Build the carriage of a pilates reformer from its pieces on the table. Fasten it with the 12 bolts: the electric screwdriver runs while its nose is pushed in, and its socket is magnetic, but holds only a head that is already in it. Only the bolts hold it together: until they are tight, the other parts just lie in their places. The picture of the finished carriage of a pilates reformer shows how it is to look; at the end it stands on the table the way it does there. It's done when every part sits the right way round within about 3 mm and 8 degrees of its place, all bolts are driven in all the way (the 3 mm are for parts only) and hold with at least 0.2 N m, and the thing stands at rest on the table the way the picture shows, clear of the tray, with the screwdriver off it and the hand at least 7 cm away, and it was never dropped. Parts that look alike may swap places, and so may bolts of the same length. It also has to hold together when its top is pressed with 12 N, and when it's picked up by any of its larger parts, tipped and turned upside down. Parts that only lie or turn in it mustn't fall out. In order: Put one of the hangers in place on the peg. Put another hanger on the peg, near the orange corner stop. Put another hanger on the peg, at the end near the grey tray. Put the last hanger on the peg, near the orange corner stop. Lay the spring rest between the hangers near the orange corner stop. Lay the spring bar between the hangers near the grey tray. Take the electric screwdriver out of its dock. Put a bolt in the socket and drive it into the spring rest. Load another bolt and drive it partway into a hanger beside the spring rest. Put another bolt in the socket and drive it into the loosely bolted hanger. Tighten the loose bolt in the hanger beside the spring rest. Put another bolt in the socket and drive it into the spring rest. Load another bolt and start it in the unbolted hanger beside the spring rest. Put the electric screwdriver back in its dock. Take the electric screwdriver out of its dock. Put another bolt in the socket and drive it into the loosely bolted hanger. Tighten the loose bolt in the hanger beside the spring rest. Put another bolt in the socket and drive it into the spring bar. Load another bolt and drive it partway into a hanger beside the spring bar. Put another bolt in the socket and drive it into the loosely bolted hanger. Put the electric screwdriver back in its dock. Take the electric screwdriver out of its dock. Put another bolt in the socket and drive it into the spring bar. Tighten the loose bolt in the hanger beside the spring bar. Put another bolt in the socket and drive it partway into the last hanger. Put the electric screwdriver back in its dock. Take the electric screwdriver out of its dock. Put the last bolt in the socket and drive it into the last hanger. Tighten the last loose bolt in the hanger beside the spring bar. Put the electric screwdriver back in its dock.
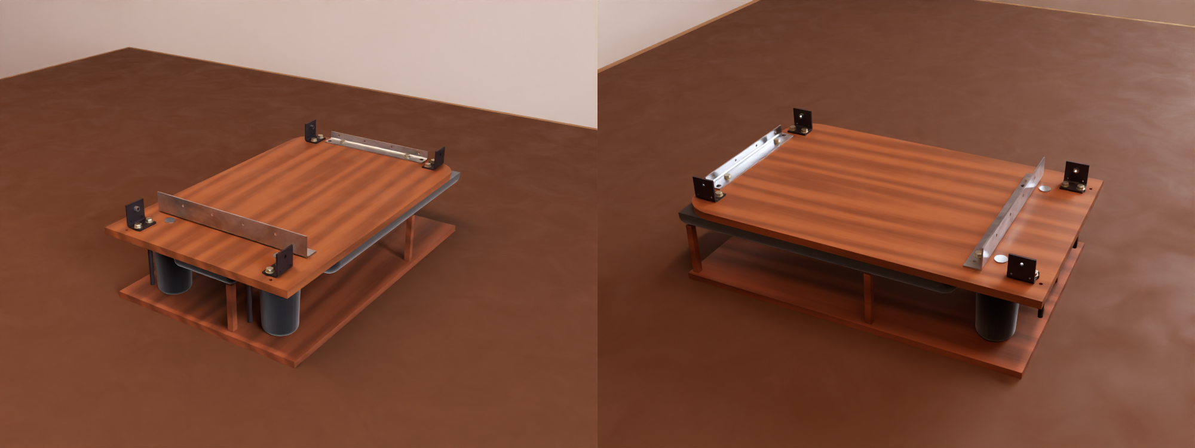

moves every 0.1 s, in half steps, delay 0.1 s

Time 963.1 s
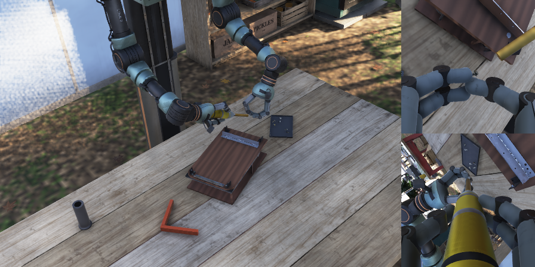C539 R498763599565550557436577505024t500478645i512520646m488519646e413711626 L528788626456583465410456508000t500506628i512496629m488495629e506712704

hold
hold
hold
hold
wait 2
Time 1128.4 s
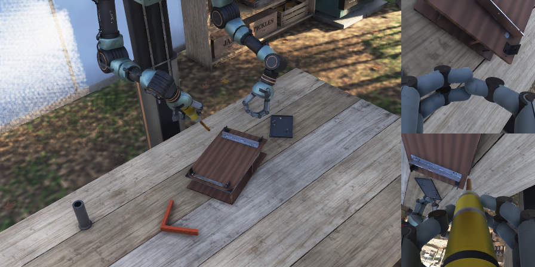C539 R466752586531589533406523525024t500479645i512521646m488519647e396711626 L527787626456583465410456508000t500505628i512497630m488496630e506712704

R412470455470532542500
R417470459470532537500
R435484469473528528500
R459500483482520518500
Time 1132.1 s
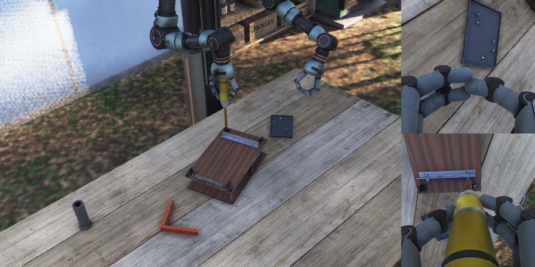C539 R501747608502600501413501549024t500479645i512521646m488519647e445710661 L584787661457583464410456507000t500505628i512497630m488496630e562712739

hold
hold
hold
hold
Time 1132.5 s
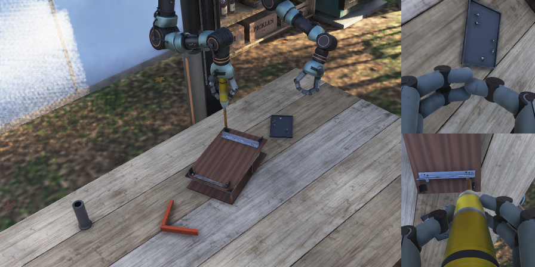C539 R501748607502600501413501549024t500479645i512521646m488519647e445710661 L584787660457583464410456507000t500505628i512497630m488496630e562712739

hold
hold
hold
hold
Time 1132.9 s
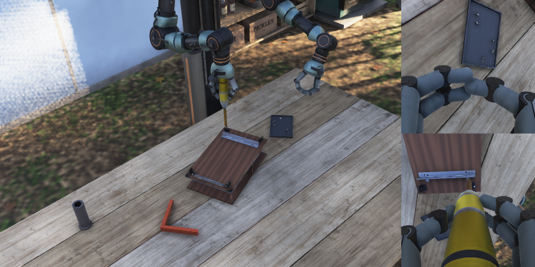C539 R501748607502600501413501549024t500479645i512521646m488519647e445710661 L584787660457583464410456507000t500505628i512497630m488496630e562712739

hold
hold
hold
hold
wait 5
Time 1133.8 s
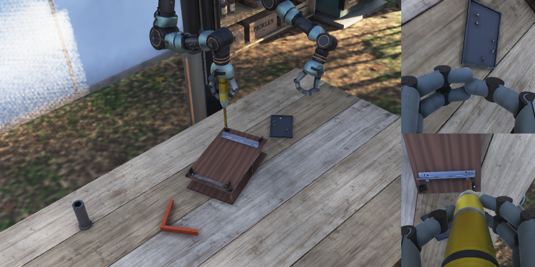C539 R501748607502600501413501549024t500479645i512521646m488519647e445710661 L584787660457583464410456507000t500505628i512497630m488496630e562712739

hold
hold
hold
hold
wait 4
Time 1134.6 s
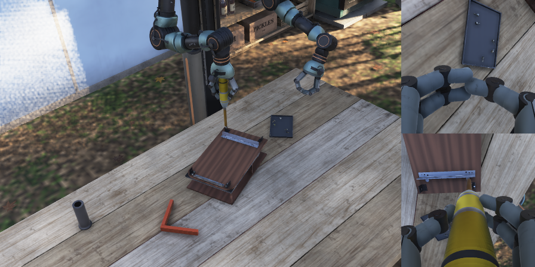C539 R501748607502600501413501549024t500479645i512521646m488519647e445710661 L584787660457583464410456507000t500505628i512497630m488496630e562712739

hold
hold
hold
hold
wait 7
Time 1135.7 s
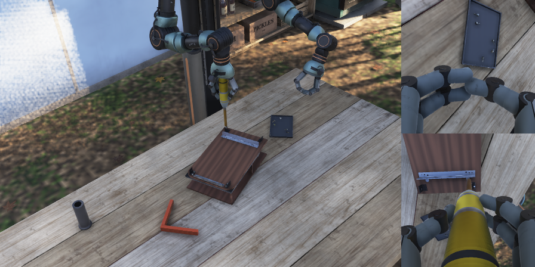C539 R501748607502600501413501549024t500479645i512521646m488519647e445710661 L584787660457583464410456507000t500505628i512497630m488496630e562712739

hold
hold
hold
hold
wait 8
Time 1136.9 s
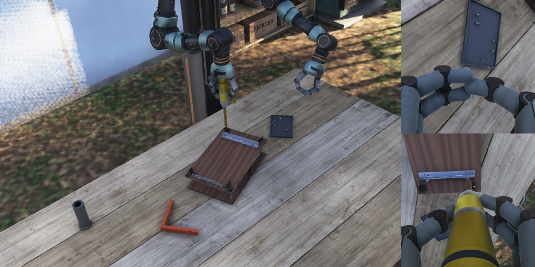C539 R501748607502600501413501549024t500479645i512521646m488519647e445710661 L584787660457583464410456507000t500505628i512497630m488496630e562712739

hold
hold
hold
hold
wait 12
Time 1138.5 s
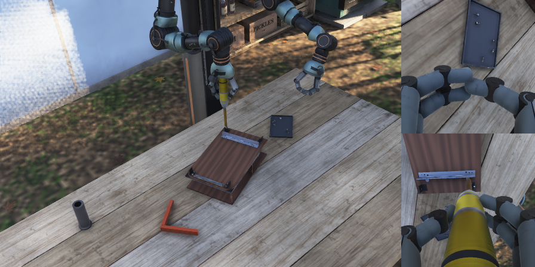C539 R501748607502600501413501549024t500479645i512521646m488519647e445710661 L584787660457583464410456507000t500505628i512497630m488496630e562712739

hold
hold
hold
hold
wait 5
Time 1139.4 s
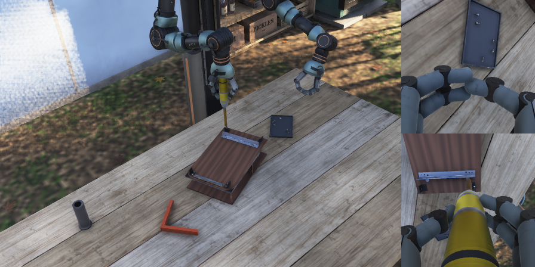C539 R501748607502600501413501549024t500479645i512521646m488519647e445710661 L584787660457583464410456507000t500505628i512497630m488496630e562712739

hold
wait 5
R499498502
R496510498
R493526495
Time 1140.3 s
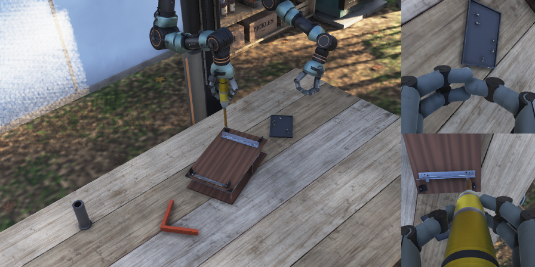C539 R501749607502600501413501549024t500479645i512521646m488519647e445710661 L584787660457583464410456507000t500505628i512497630m488496630e562712739

R492530494
R493528495
R496522498
R499516502
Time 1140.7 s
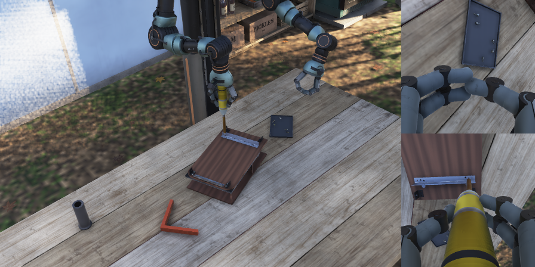C539 R499756606502600501413501549024t500479645i512521646m488519647e444710662 L584787660457583464410456507000t500505628i512497630m488496630e562712739

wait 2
R499496502
hold
R499496502
hold
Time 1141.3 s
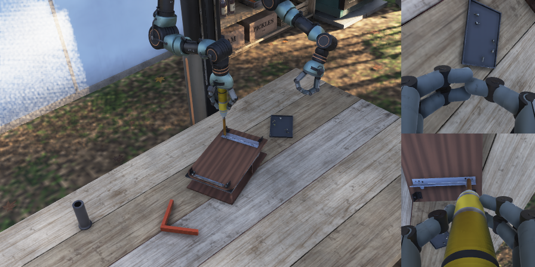C539 R499757606502600501413501549024t500479645i512521646m488519647e444710663 L584787660457583464410456507000t500505628i512497630m488496630e562712739

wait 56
R499498502
hold
R498498504
R498498504
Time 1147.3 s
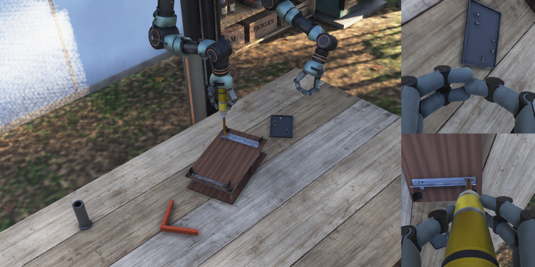C539 R499758606502600501413501549024t500479645i512521646m488519647e444710663 L584787660457583464410456507000t500505628i512497630m488496630e562712739

R499498502
R499500502
hold
hold
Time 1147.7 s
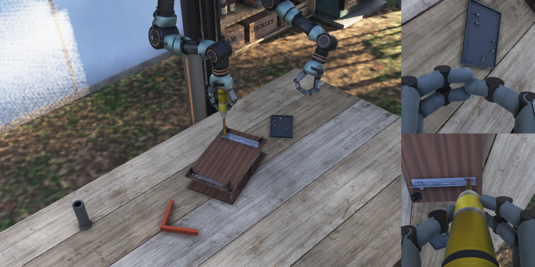C539 R499758606502600501413501549024t500479645i512521646m488519647e444710663 L584787660457583464410456507000t500505628i512497630m488496630e562712739

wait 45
R501500503
R501502503
R499502502
hold
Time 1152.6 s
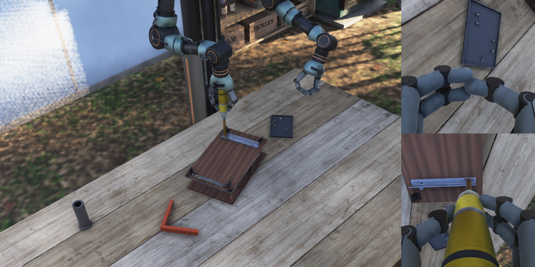C539 R499759606502600501413501549024t500479645i512521646m488519646e444710663 L584787660457583464410456507000t500505628i512497630m488496630e562712739

hold
hold
hold
hold
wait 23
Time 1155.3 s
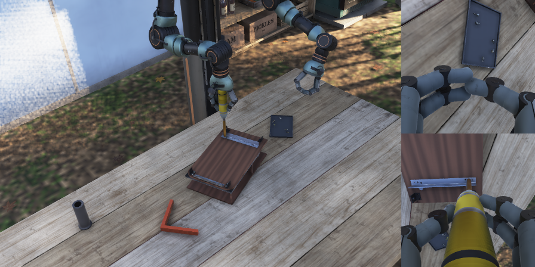C539 R499759606502600501413501549024t500479645i512521646m488519646e444710663 L584787660457583464410456507000t500505628i512497630m488496630e562712739

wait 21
R499500502
R498502504
R498506504
R499508502
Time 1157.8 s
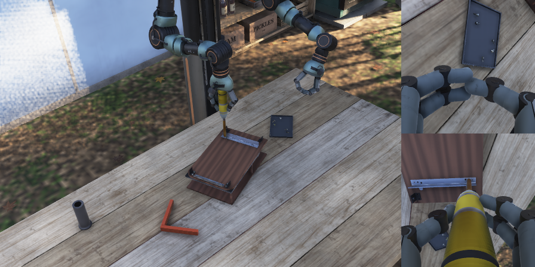C539 R499759606502600501413502549023t500479645i512521646m488519646e444710663 L584787661457583464410456507000t500505628i512497630m488496630e562712739

R499508502
hold
hold
R499508502t500516494i500487496m500487496
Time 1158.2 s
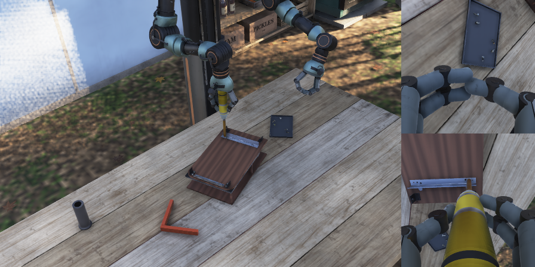C539 R500760606502600501413501549023t500479645i512521646m488519646e445710663 L584787661457583464410456507000t500505628i512497630m488496630e562712739

R499510502t500503499i500498499m500498499
R499510502t500499500i500501500m500501500
R498512504i500499500
R497514501t500501500i500499500m500499500
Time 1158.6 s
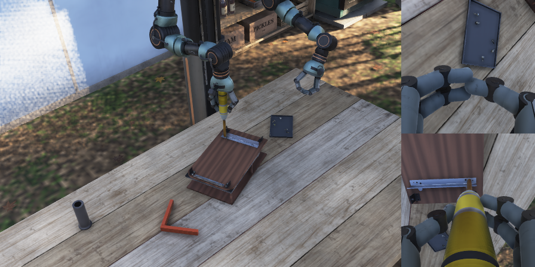C539 R500761606502600501413502549027t500478645i512523646m488521647e445711664 L584787661457583464410456507000t500505628i512497630m488496630e562712739

R496514500t500498501i500501500m500499500
R496516500t500502500i500498500m500497500
R496518500t500506499i500495499m500495499
R494518500
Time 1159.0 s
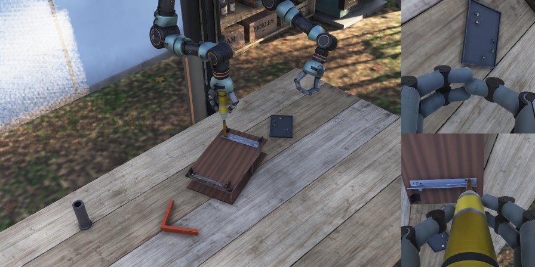C539 R500761606502600501413502549027t500477645i512523646m488521647e445710663 L584787661457583464410456507000t500505628i512497630m488496630e562712739

R494518500t500504499i500496499m500496499
R496518500t500508497i500493498m500492498
Rt500517493i500486495m500485495
R496518500t500525488i500479493m500479492
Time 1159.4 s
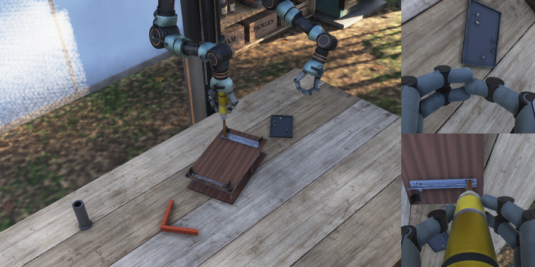C539 R500761605502600501413502549026t500479645i512522646m488520646e445710663 L584787661457583464410456507000t500505628i512497630m488496630e562712739

hold
Rt500525489i500479493m500479492
hold
Rm500479492
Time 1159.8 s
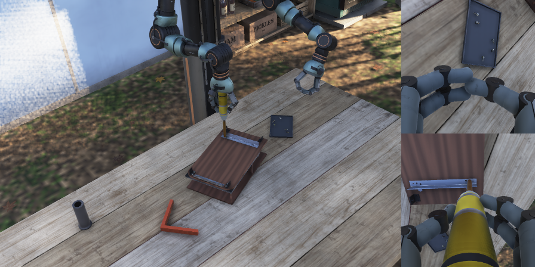C539 R500761605502600501413502549024t500480645i512521646m488520646e445710663 L584787661457583464410456507000t500505628i512497630m488496630e562712739

Rt500525488
hold
hold
R495516502
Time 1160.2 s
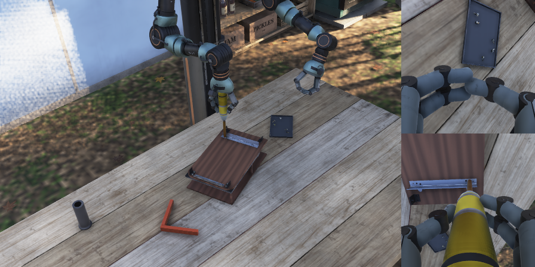C539 R500762605502600501413501549024t500480645i512521646m488520646e445710663 L584787661457583464410456507000t500505628i512497630m488496630e562712739

hold
hold
R496516500
hold
